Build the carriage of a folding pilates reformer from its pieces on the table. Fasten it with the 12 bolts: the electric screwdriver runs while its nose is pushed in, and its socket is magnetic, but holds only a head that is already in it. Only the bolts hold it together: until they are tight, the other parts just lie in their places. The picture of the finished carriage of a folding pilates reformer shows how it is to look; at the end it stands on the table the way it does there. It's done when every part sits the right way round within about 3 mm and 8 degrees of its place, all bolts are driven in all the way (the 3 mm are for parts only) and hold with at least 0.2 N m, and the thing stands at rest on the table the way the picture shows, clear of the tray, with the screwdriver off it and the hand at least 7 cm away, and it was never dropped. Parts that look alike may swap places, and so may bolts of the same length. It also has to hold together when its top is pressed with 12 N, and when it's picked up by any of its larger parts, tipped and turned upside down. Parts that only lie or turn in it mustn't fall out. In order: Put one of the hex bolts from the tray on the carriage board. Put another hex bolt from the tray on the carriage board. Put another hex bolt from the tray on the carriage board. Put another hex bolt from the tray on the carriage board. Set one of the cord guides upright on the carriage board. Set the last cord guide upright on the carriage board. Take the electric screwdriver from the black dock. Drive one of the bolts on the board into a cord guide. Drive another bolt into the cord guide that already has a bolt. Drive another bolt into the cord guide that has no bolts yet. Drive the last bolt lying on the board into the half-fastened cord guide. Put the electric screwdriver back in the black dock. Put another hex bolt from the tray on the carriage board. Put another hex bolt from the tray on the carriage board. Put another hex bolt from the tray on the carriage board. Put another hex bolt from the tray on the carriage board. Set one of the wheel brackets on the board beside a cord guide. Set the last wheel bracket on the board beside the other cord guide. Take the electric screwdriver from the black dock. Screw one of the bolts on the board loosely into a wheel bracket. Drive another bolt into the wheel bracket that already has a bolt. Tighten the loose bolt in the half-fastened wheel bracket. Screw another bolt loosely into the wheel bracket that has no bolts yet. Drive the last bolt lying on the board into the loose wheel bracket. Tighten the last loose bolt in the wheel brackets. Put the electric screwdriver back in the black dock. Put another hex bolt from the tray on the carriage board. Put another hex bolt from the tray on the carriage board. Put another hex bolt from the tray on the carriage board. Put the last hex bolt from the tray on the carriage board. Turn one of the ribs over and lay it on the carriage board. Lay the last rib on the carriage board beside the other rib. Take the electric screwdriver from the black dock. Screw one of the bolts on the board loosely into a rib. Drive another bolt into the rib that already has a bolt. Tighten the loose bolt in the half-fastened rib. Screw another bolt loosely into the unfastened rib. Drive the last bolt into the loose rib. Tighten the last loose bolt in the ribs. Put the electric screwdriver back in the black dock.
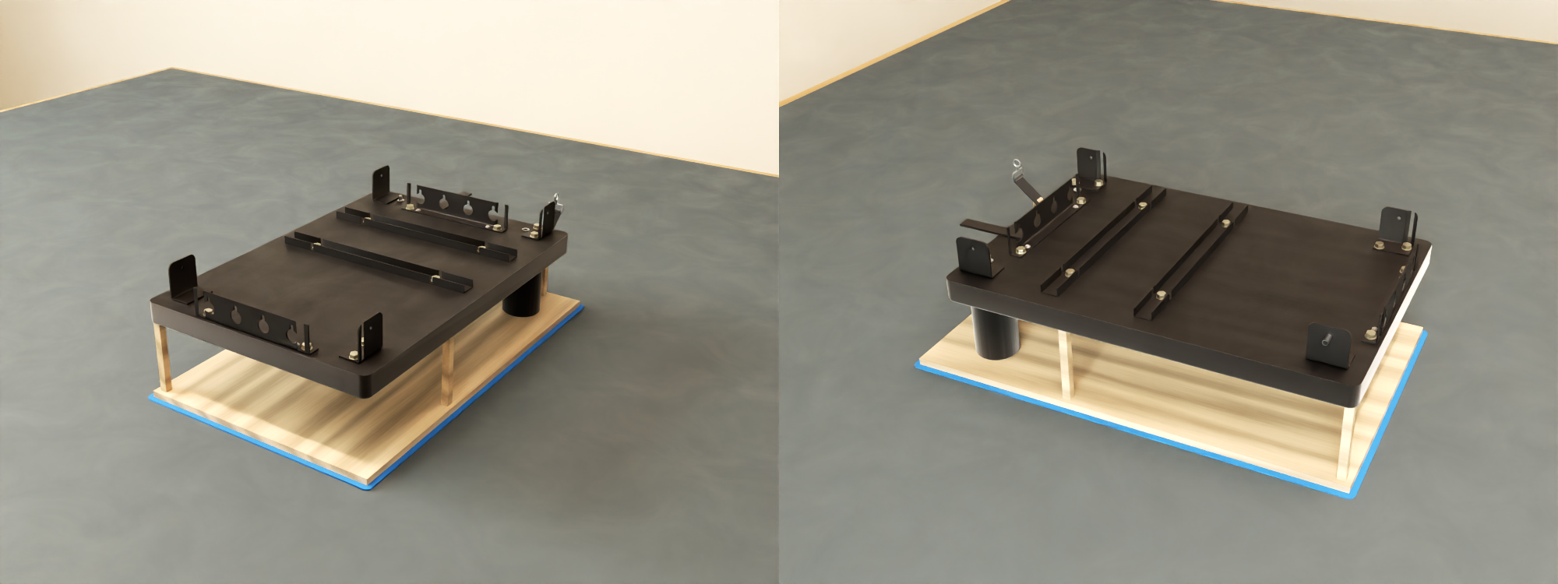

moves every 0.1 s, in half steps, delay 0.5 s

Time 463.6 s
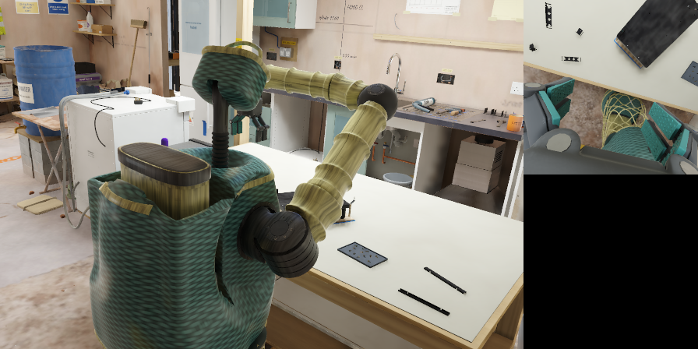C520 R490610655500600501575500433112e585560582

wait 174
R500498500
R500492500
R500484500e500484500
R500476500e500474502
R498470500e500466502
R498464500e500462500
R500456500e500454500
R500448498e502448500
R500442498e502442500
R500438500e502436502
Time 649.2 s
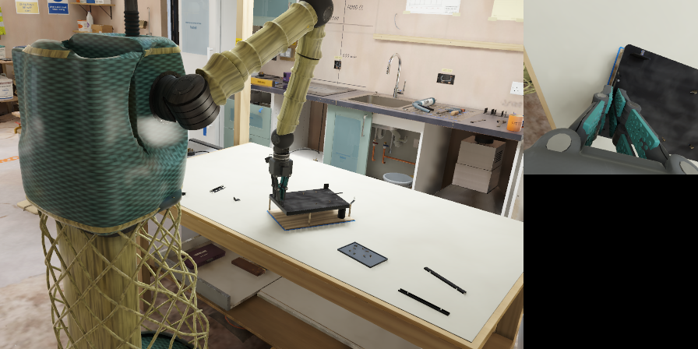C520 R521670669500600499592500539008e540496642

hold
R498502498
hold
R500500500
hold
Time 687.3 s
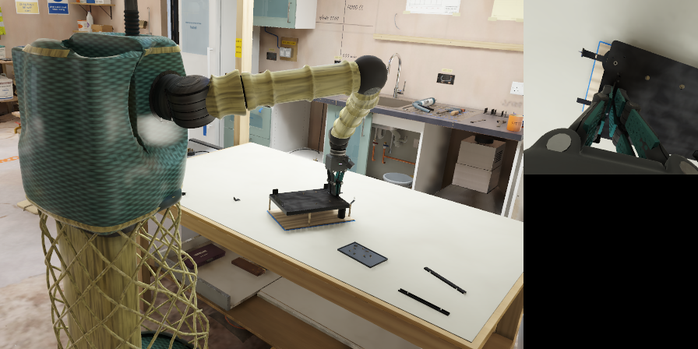C520 R579670691500600499407500463008e578541595

hold
hold
hold
hold
hold
hold
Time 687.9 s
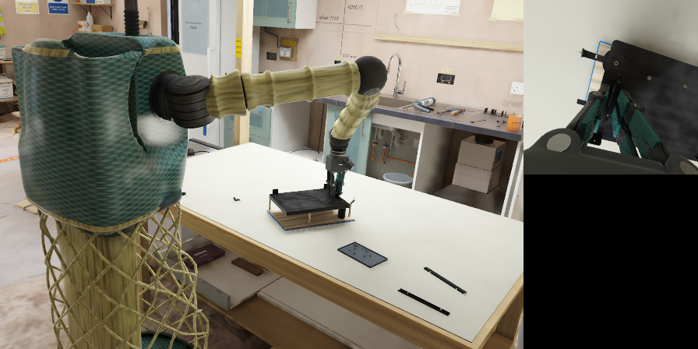C520 R579671691500600499407500463018e578542595

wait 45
R498498500
R498494500
R498488500
R500482500
R500478500
R500478500
R498480502
R498484502
R500490500
R500496500
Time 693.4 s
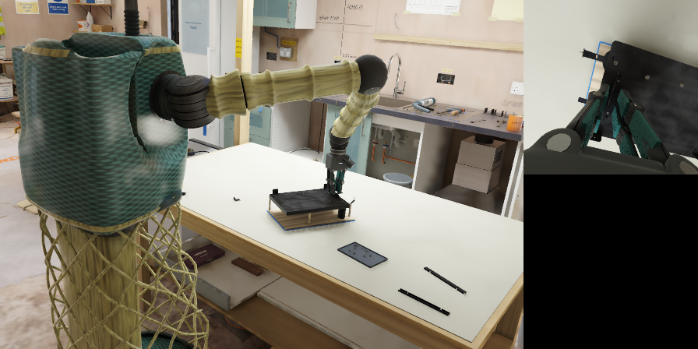C520 R579668691500600500407500463018e578540594

hold
hold
hold
hold
hold
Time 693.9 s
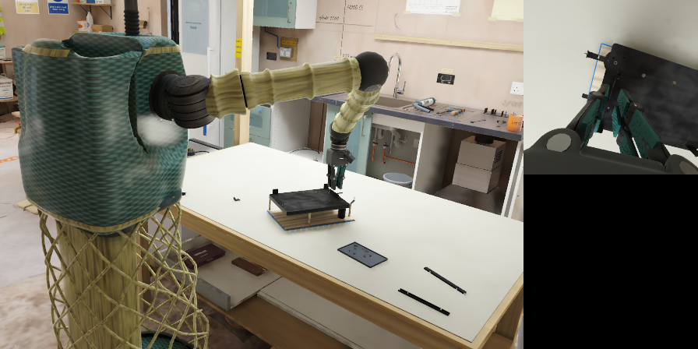C520 R579664692500600500407500463018e578539593

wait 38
R498496500
R498490500
R498488500
R498486500
R500486500
R500488500
hold
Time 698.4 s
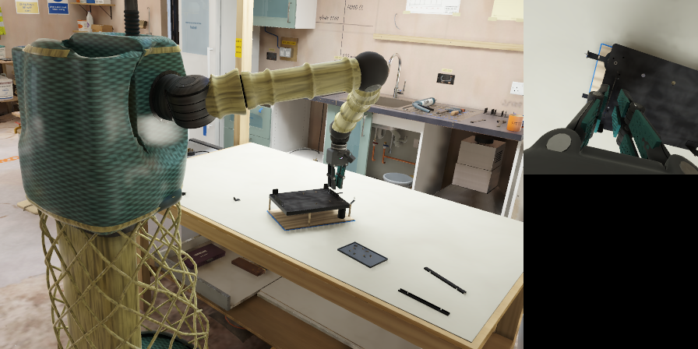C520 R579664692500600500407500463018e578538592

hold
R500498500
hold
hold
hold
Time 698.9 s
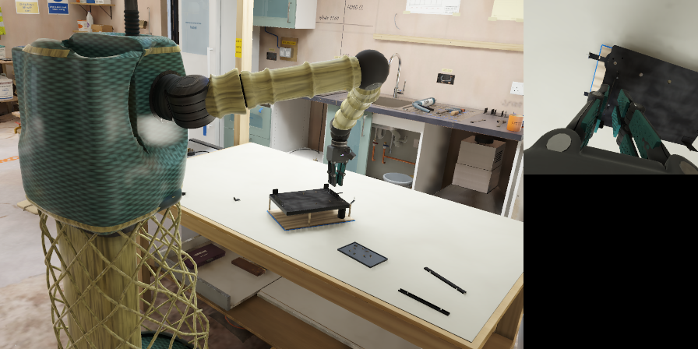C520 R579661691500600499407500463018e578537591

hold
R498500502 B500500503
R492500512500498500500 B500500512
R478498534500494500500 B500500525
R465498556498490500500 B500500538
R453500567498490500500 B500500550
R449500565500490498500 B500500560
R451498555500490498500 B500500567
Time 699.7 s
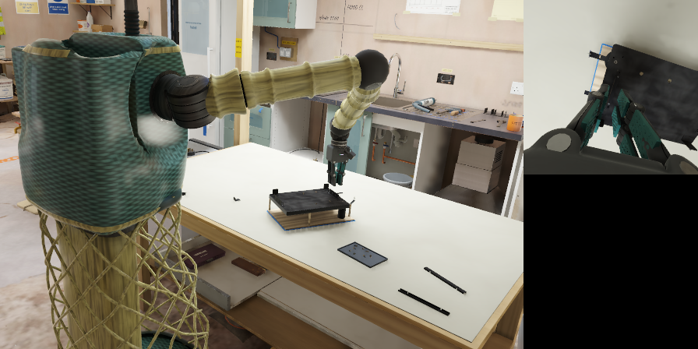C520 R577661695500600500408500461018e578537595

R461496541500492500500 B500500571
R470500524502494500500 B500500572
R480500512 B500500572
R494498502 B500500567
R510496492500502500500 B500500559
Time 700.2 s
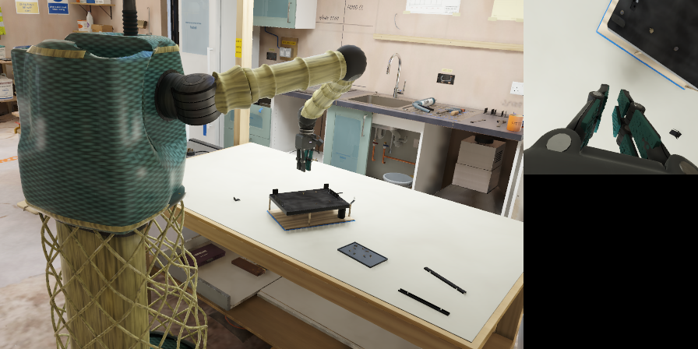C520 R539661743500600499423500436018e566537647

R530498482500504500500 B500500550
R548500475500508500500 B500500538
R560500469500510500500 B500500525
R570498465500510502500 B500500511
R572498463502510502500
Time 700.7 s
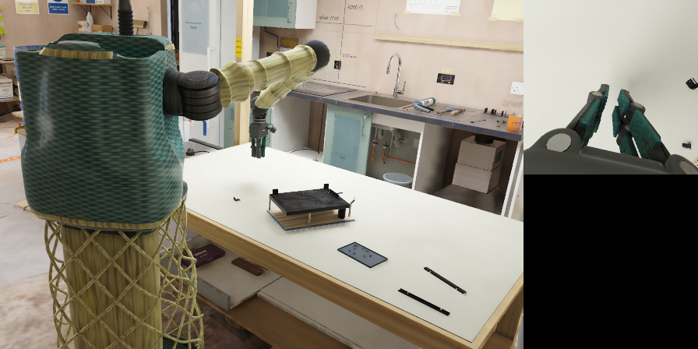C520 R491661777501600499444500417018e544537691

R562498467500510500500
R540500477
R516500492500502500500
hold
R500498498
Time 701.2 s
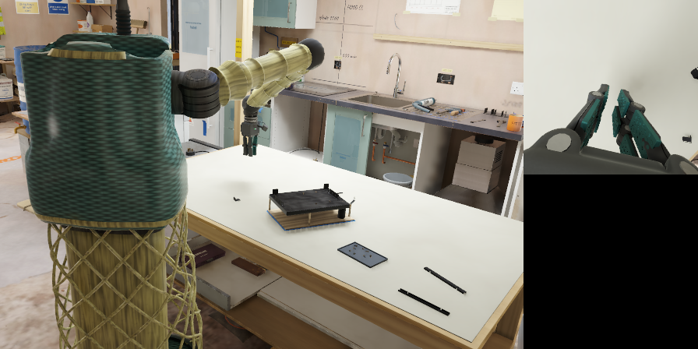C520 R492661777500600500444500417018e546537692

hold
hold
hold
hold
hold
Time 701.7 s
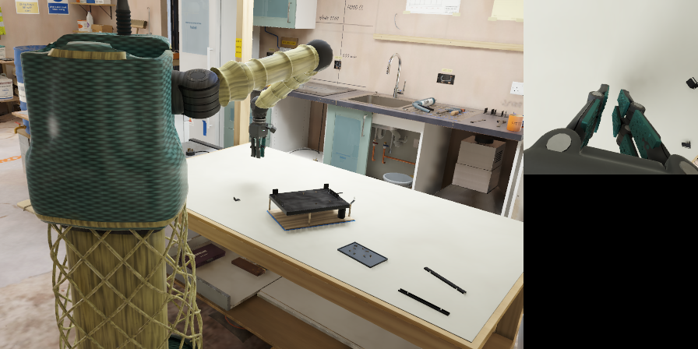C520 R498661773500600500441500419018e550537687

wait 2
R496498500500500500505
R486496500500502500500
R468492498500506500506
R446484499500508500500
R426480499500510500505
R412478499500514500500
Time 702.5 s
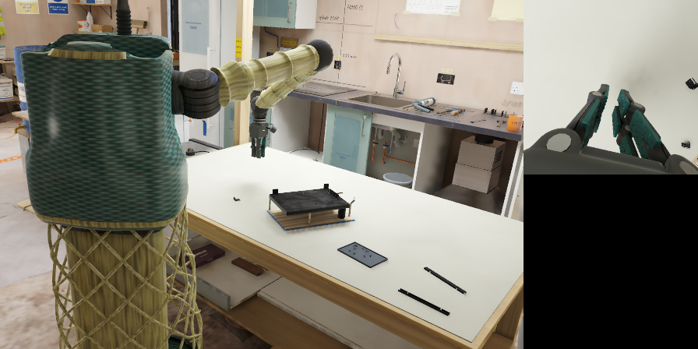C520 R498661773500600500441500419018e550537687

R404478499500516500505
R400478499500516500500
R400478497500516500505
R402476497500516500500
R402472499500516500504
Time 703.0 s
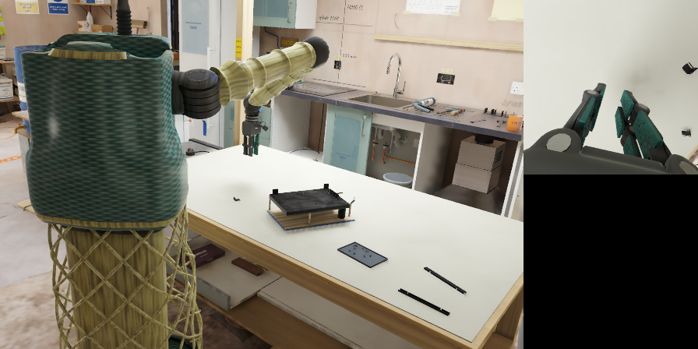C520 R485657773500600500435500424029e543533694

R402472499500516500500
R402476499500516500503
R402478497500516500500
R404478495500514500500
R404474497500514502500
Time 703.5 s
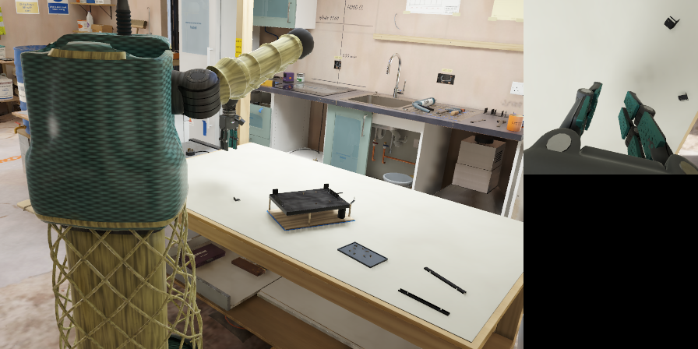C520 R458651773500600500424500435044e528526705

R402472497500516502504
R400474497500516500500
R400478497500516500500
R400476499500516500500
R406478499500514500503
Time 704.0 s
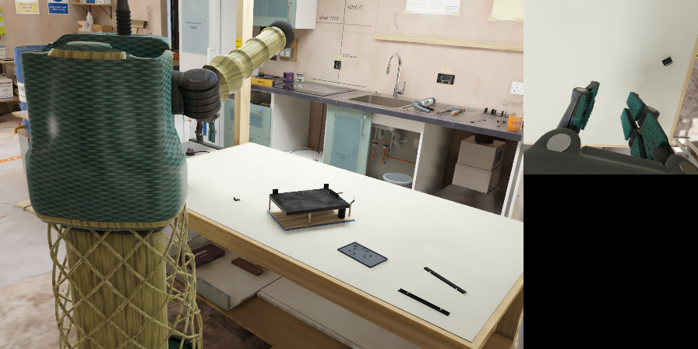C520 R431644773501600500415501447049e510520714

R414486499502514502500
R428496499502512502500
R450508501500508500500
R470514502500504500500
R486516500
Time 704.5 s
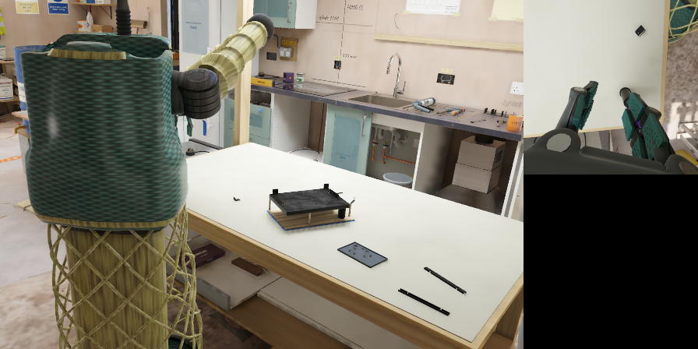C520 R403638773501600500408501461056e489516722

R498512500
hold
hold
hold
R500500500
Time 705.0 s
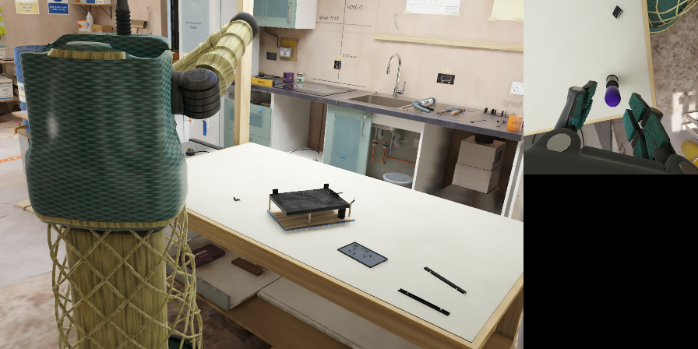C520 R388639773501600500405501468056e478518725

hold
hold
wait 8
R498502500
R496504502
R494512502500500500503
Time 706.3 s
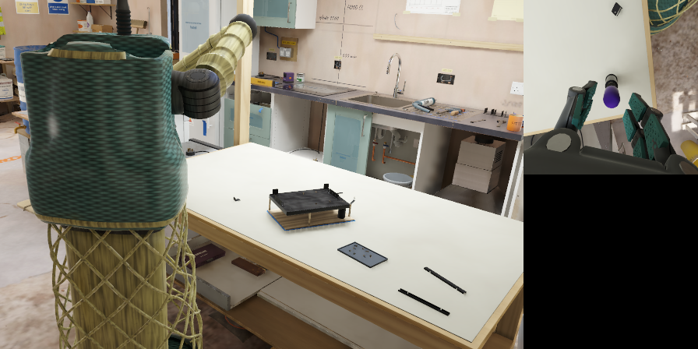C520 R389640773500600501405501468056e479518725

R494520502
R494530504500500500493
R494542504
R496548502500500500489
R500550500
R500546500
R500536500500500500497
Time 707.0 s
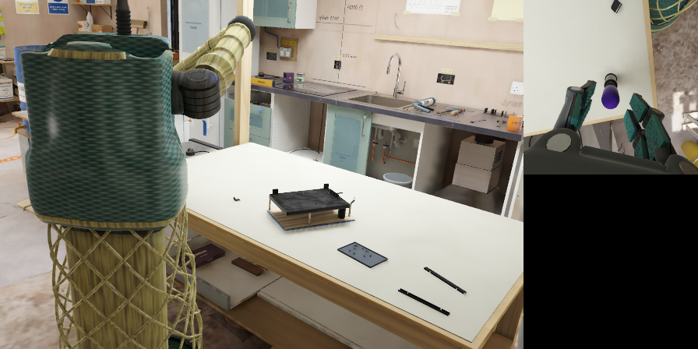C520 R387644774500600500405500468058e477521727

R498526500500500500495
R498516500
R500506500
R502502500
hold
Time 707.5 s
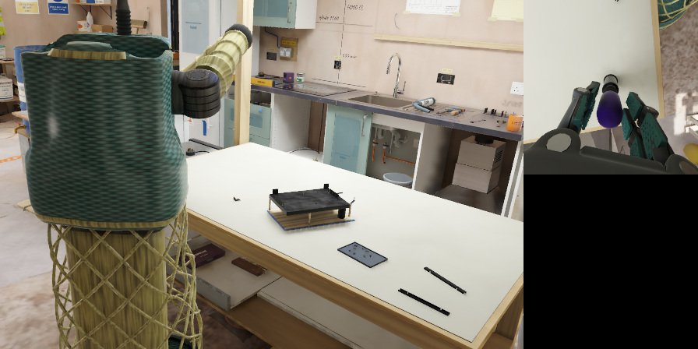C520 R387657775500600500405500468044e474529730

hold
hold
hold
hold
R498500500500500500460
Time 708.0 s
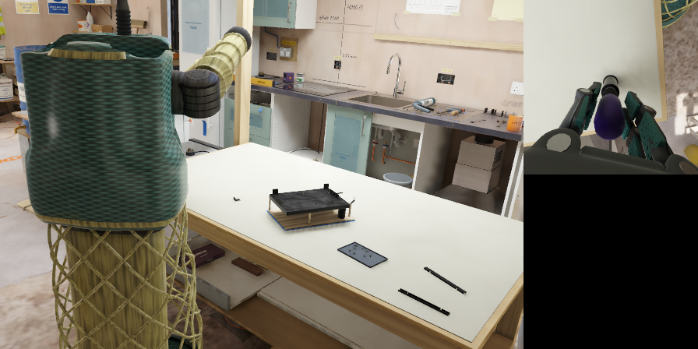C520 R387659775500600500405500468042e473530730

R498500500500500500460
R500500500500500500463
hold
hold
hold
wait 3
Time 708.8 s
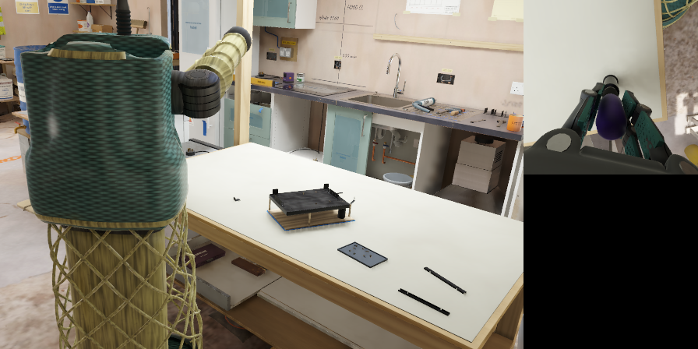C520 R387659775500600500405500468032e473530730

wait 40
R500494500
R498484500
R500462500
R500438498
R500418498
R502406500
R502408502
R500418500
R498438500
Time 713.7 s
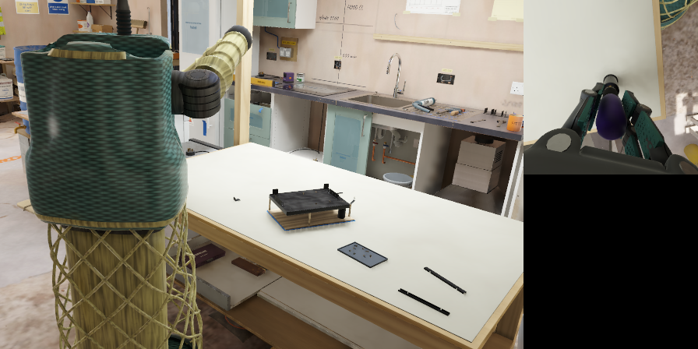C520 R387654775500600500405500468032e475526729

R498462500
R498480502
hold
hold
R500498498
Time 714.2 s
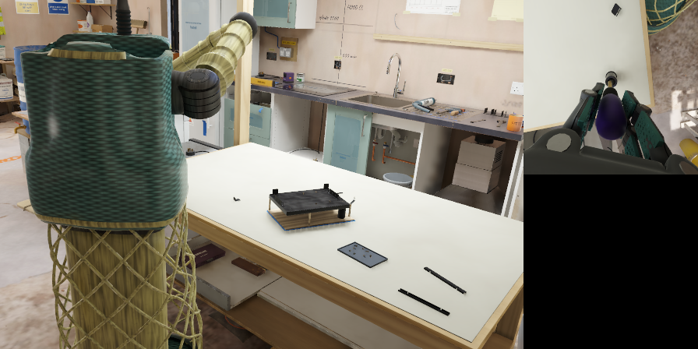C520 R387631775500600500405500468032e479514724

hold
hold
hold
hold
Re482476494
Re460450487
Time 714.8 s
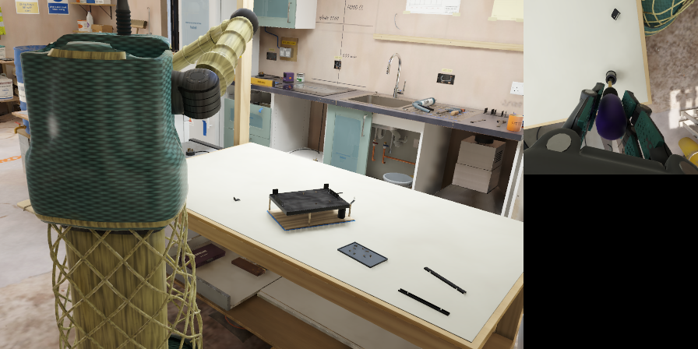C520 R387627775500600500405500468032e480513723

Re448440481
Re444442479
Re442446479
Re442450479
Re442454479
Re450464481
hold
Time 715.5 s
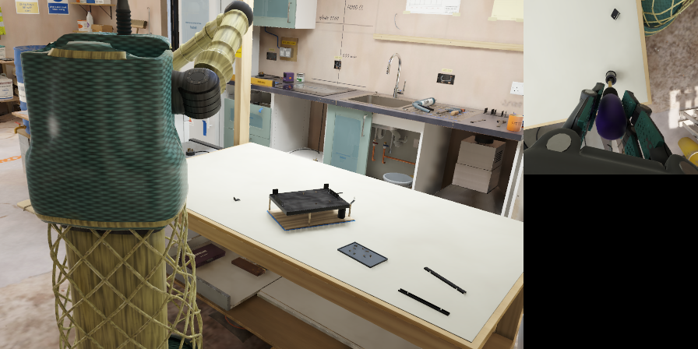C520 R387627775500600500405500468032e470502720

hold
hold
hold
hold
hold
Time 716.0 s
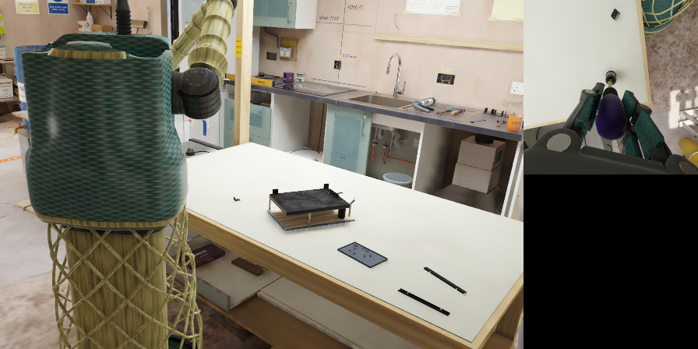C520 R387627775500600500405500468032e457492715

hold
hold
R502498498
R510498494500502500500
R522498488500506500500
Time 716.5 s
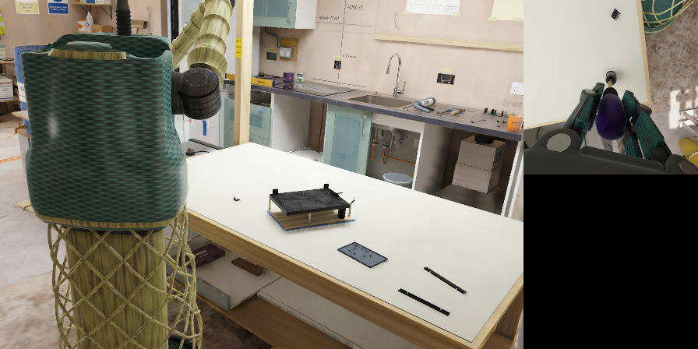C520 R387627775500600500405500468032e457492715

R542500479500510500500
R562500469498512498500e532474482
R580498461496514498500
R589500457496516498500e550470471
R593502457496518498500
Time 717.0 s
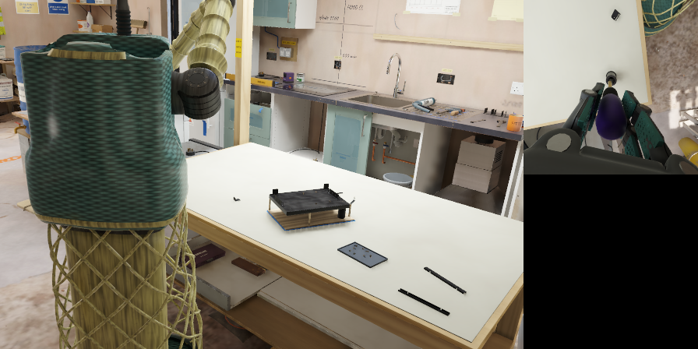C520 R389627774500600500405500469032e458491714

R591502459496518498500
R589502459496518498500
R587504457496516496500e542476471
R589502457496516496500
R591500457496518496500
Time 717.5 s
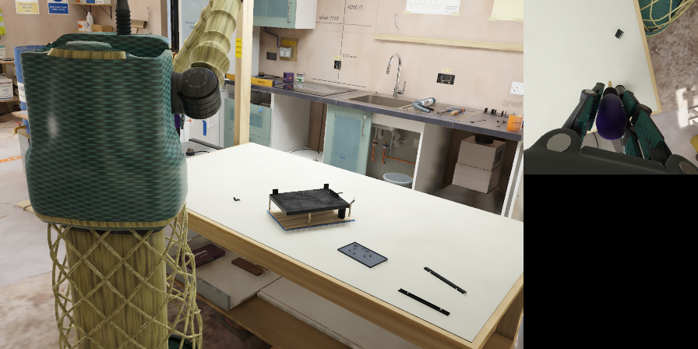C520 R409628764501600498402501482032e471483708

R593502457498518498500e548480465
R591504459498518498500
R592502461496518496500
R590502461496516496500
R589500459496516498500e548490463
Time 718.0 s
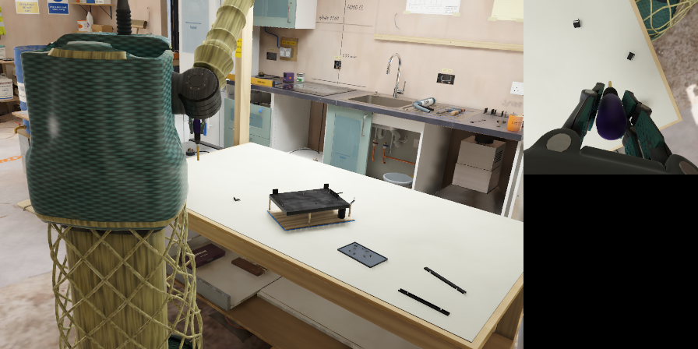C520 R434630752502600495400502499032e485478699

R589500457496518498500
R589502457496518498500
R591504459494516498500
R592504461494516498500
R594502463494516498500e551502457
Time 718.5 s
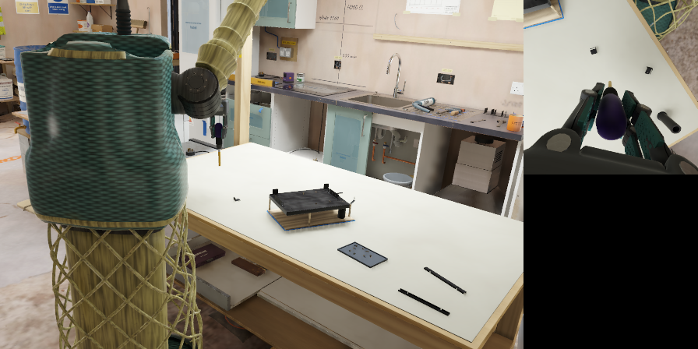C520 R459631741502600492401504516032e499474689

R592498463496516498500
R592496463496518498500
R592498461494518498500e549504453
R594500461494516498500
R594502461494516498500
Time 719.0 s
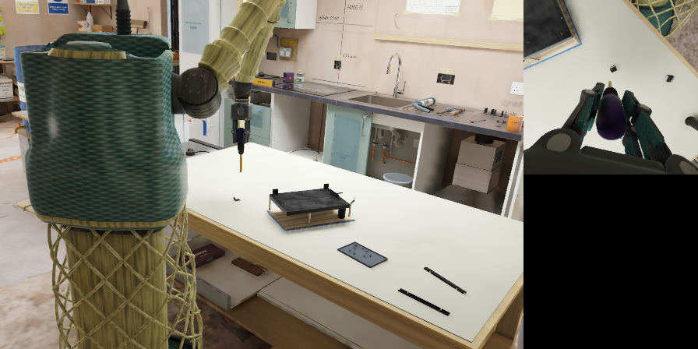C520 R484632729501599487405505532032e515474677

R592504463494516498500e543508457
R592506461496516498500
R594504461496516498500e537510456
R594502461494516498500
R592500463494516500500
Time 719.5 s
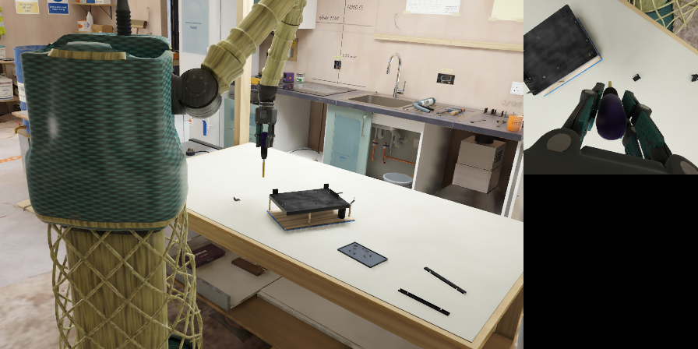C520 R510633718498598483412507546032e530476662

R578502469496514498500e526510468
R560504475496510498500
R536504486498506498500
R518502494500504498500
R508498498
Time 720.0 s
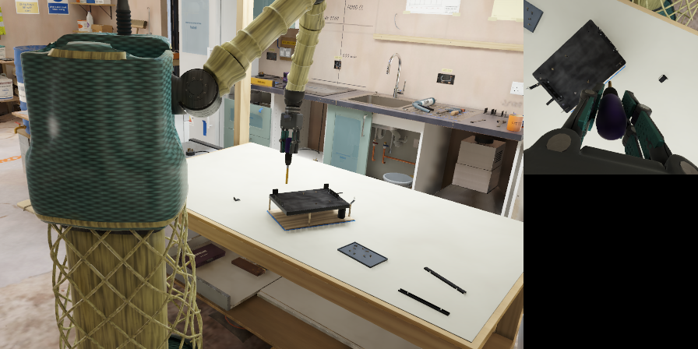C520 R536635706495598479420509559032e542480649

hold
hold
hold
hold
hold
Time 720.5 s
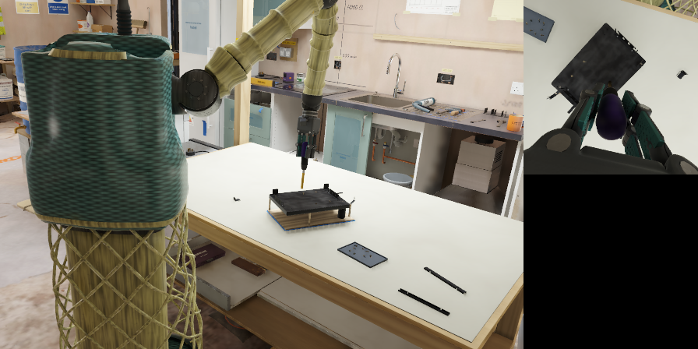C520 R548636701494597477425511565032e546482646

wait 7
R500500500
R502506504
R504512506500500502500
R508516508
R508516508502500502500
R504510504
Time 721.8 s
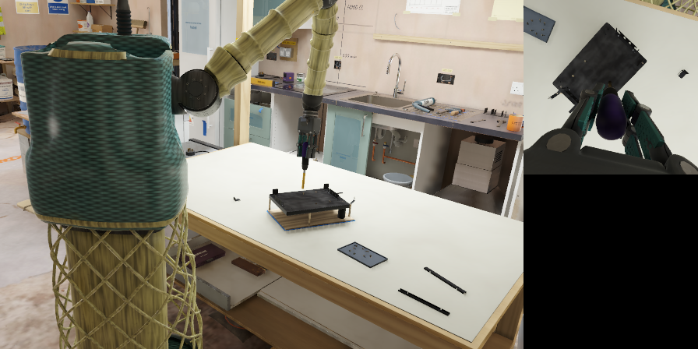C520 R548636701494597477425511565032e546482646

hold
R496498500
hold
hold
hold
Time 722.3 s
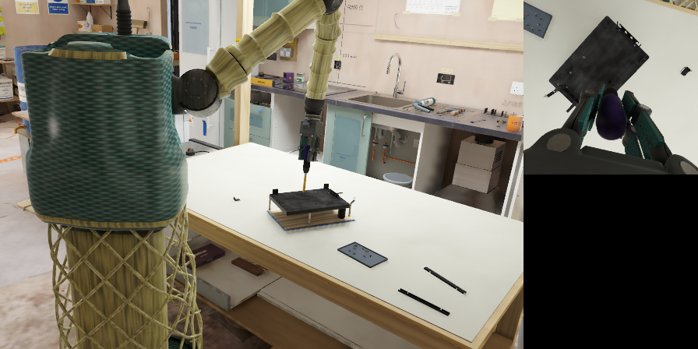C520 R550641703493597478425509565032e549486647

hold
hold
hold
hold
hold
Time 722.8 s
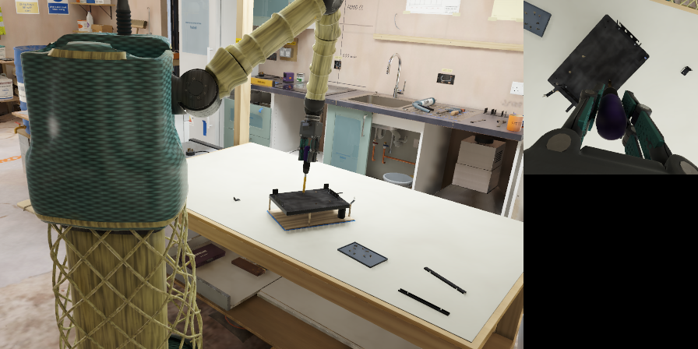C520 R550641703493597478425509565032e549486647

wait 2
R498498498
R498498496
R500500496
R500502498
R498502500
R496502500498502500500
R498500500500508498500
R498500500498516498500
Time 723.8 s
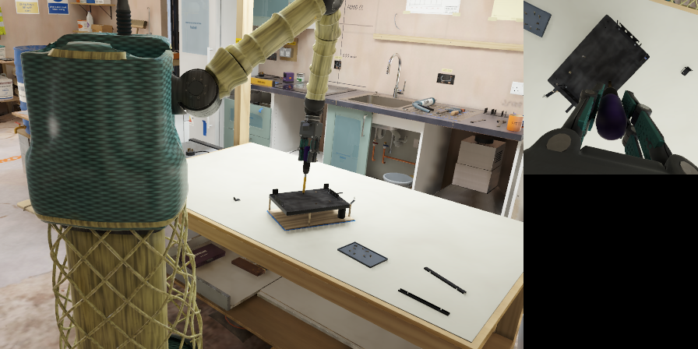C520 R550641703493597478425509565032e549486647

R502504512490522498500
R506506522480524498500
R506510528476524498500
R506512528476526496500
R504512522478528494500
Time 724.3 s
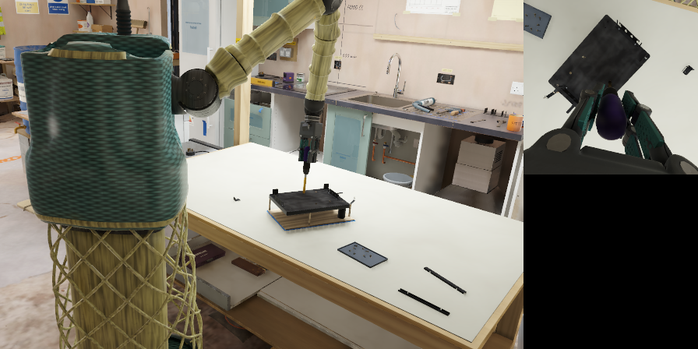C520 R550642703493597478428511568032e548486649

R504510518484524494500
R500506512494502502500
R498502504502478512500
R498500498508468518500
R500500498508468520500
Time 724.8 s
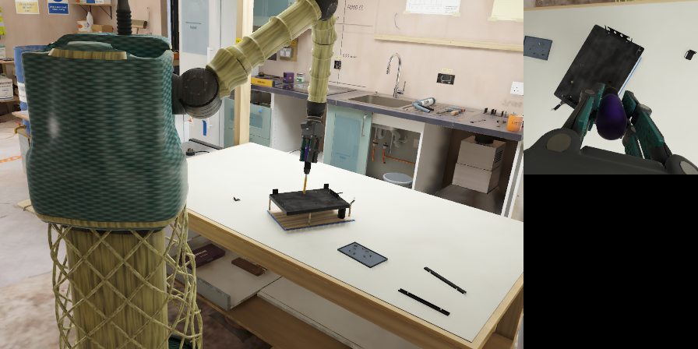C520 R552644709488591460446528579032e545494666

R500500500508466518500
R498500500508466518500
R498498500508468518500
R498498500508468518500
R498498498508468518500
